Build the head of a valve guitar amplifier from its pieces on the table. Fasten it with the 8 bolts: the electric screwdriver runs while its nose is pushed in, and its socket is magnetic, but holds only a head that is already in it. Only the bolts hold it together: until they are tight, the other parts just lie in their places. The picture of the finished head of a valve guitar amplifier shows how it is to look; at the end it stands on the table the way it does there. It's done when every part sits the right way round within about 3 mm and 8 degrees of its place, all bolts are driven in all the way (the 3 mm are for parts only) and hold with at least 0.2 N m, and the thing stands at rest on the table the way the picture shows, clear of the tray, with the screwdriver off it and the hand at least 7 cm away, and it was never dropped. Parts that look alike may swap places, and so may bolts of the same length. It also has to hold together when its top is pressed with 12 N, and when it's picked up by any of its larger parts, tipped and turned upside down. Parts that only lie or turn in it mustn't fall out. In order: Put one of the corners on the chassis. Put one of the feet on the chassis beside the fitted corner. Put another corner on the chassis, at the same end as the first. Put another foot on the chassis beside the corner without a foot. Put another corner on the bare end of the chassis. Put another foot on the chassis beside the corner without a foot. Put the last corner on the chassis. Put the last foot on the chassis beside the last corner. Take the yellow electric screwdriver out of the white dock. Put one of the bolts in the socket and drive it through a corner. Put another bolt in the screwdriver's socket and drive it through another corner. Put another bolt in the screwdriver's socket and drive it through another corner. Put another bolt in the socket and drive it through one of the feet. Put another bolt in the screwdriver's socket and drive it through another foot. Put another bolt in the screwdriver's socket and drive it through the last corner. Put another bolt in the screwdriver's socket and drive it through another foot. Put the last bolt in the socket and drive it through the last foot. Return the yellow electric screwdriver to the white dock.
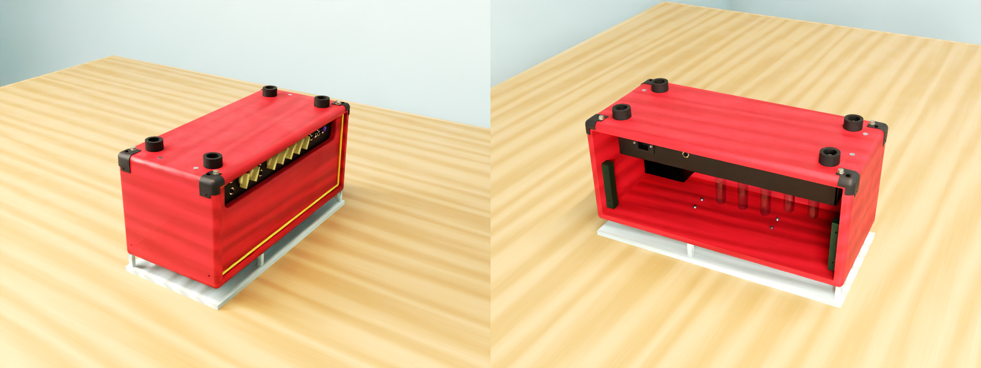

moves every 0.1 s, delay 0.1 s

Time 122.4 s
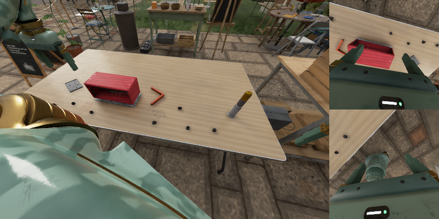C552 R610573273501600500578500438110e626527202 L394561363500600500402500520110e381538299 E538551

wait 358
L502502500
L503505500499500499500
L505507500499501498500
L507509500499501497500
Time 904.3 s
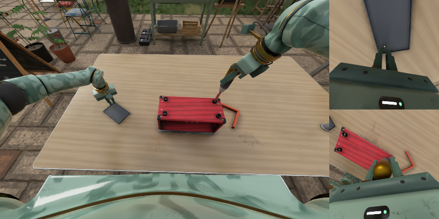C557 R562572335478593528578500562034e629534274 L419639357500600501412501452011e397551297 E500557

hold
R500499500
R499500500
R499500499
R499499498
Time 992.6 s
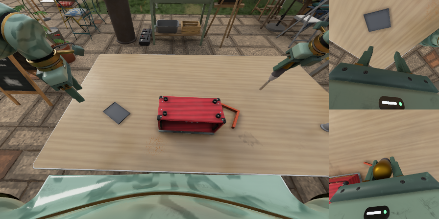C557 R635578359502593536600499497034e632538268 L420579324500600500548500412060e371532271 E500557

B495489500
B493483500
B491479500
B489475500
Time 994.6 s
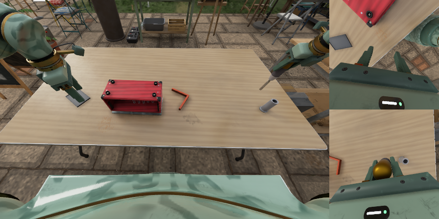C557 R635578360502593536600499497034e631538268 L420579324500600500548500412060e371532271 E500557

B485465499
B487470500
B489474500
B491478500
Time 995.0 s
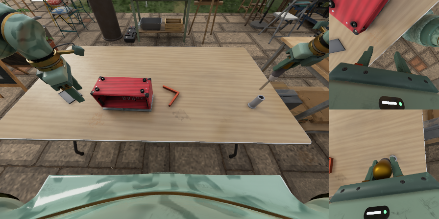C557 R635578360502593536600499497034e631538268 L420579324500600500548500412060e371532271 E500557

B492482500
B494487500
B497493500
hold
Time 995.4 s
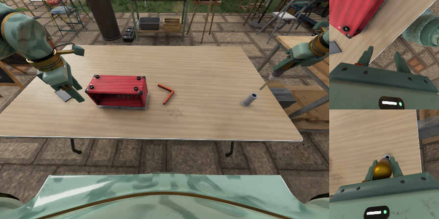C557 R635578360502593536600499497034e631538268 L420579324500600500548500412060e371532271 E500557

R498498500
hold
hold
hold
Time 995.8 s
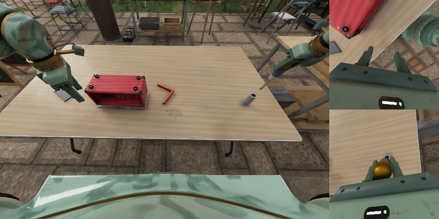C557 R635578359502593536600499497034e632538268 L420579324500600500548500412060e372532271 E500557

hold
hold
hold
hold
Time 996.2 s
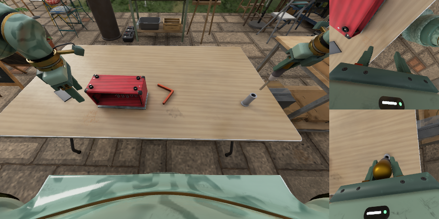C557 R635578359502593536600499497034e632538268 L420579324500600500548500412060e371532271 E500557

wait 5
R500500500
R500501501
R501502502500499500500
R501503502
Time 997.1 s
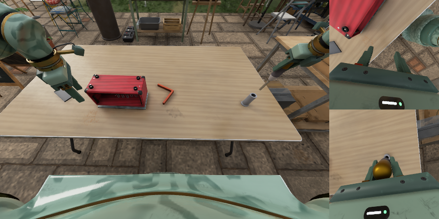C557 R635579360502593536600499497034e632538269 L420579324500600500548500412060e371532271 E500557

R500502501
R500500500
R500499500
hold
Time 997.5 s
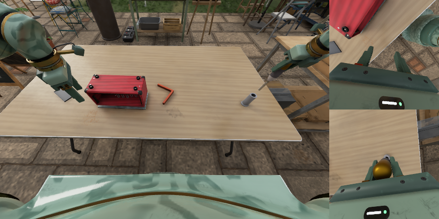C557 R636580361501593536600499498034e631539269 L420579324500600500548500412060e371532271 E500557

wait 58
R499500499
R499504499
R499508498
R499513498
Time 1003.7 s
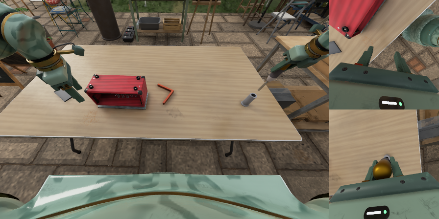C557 R636581361501593536600499498034e631539269 L420579324500600500548500412060e371532271 E500557

R499518499
R499521498
R500523497
R500525496
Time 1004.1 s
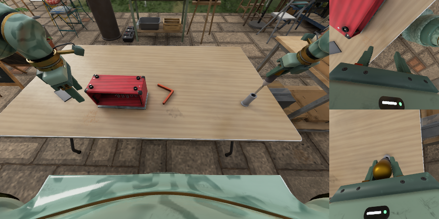C557 R635589360501593536600499498034e631541268 L420579324500600500548500412060e371532271 E500557

R500526497
R500525499
R499522500
R500519500
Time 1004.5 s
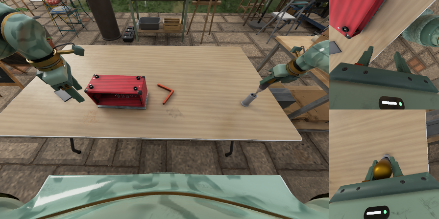C557 R635601360501593536600499498034e631545268 L420579324500600500548500412060e371532271 E500557

R500515500
R500512499
R499508499
R499505499
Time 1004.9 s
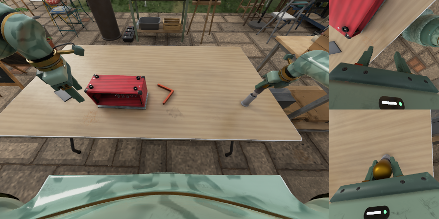C557 R635609360501593536600499498034e630548269 L420579324500600500548500412060e371532271 E500557

R500503500
hold
R500499500
hold
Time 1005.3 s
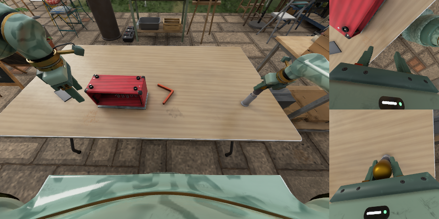C557 R635611360501593536600499498034e629549269 L420579324500600500548500412060e371532271 E500557

R500499499500500500505
hold
R500499499500500500514
R500499499500500500504
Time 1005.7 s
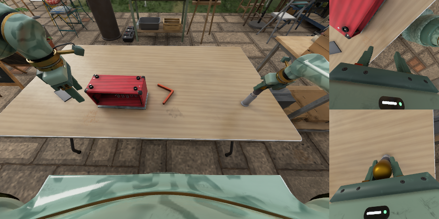C557 R635611360501593536600499498047e629549269 L420579324500600500548500412060e371532271 E500557

hold
hold
hold
R500499500
hold
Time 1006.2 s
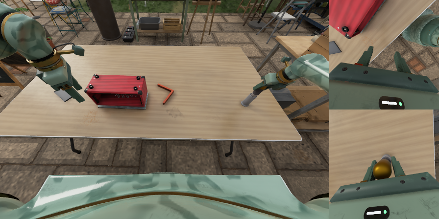C557 R635611360501593536600499498038e629549269 L420579324500600500548500412060e371532271 E500557

hold
R500500499500500500518
hold
hold
R500499500
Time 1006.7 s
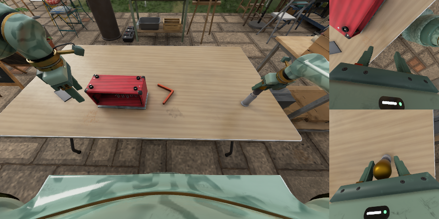C557 R635611360501593536600499498056e629549269 L420579324500600500548500412060e371532271 E500557

hold
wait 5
R500498499500500500510
R500495500
R500489500500500500504
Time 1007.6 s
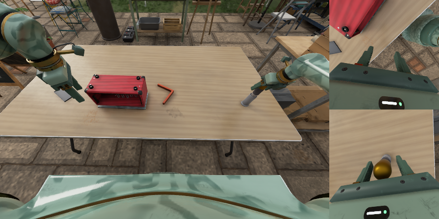C557 R635611360501593536600499498066e629549269 L420579324500600500548500412060e371532271 E500557

R499479499
R499470498
R499461498
R499457498
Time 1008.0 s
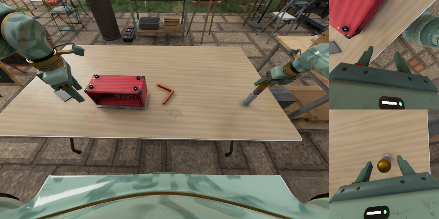C557 R635601360501593536600499498070e631546268 L420579324500600500548500412060e371532271 E500557

R499456500
R499458502
R499468501
R499480500
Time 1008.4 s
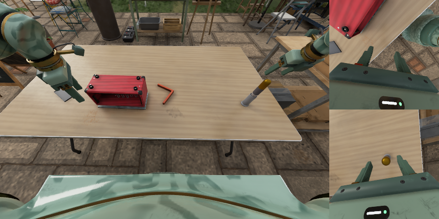C557 R635582360501593536600499498070e631541268 L420579324500600500548500412060e372532271 E500557

R500491500
hold
hold
R499499499
hold
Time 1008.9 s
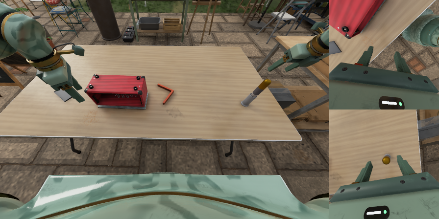C557 R635579360501593536600499498070e631539269 L420579324500600500548500412060e371532271 E500557

hold
hold
hold
hold
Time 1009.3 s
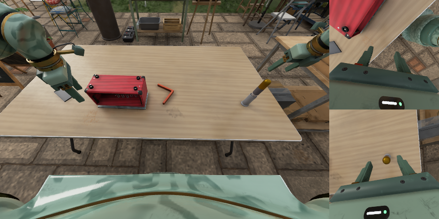C557 R635579360501593536600499498070e631539269 L420579324500600500548500412060e371532271 E500557

hold
hold
hold
hold
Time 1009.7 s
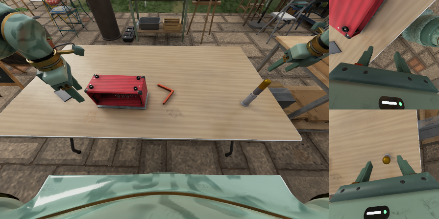C557 R635579360501593536600499498070e631539269 L420579324500600500548500412060e371532271 E500557

done
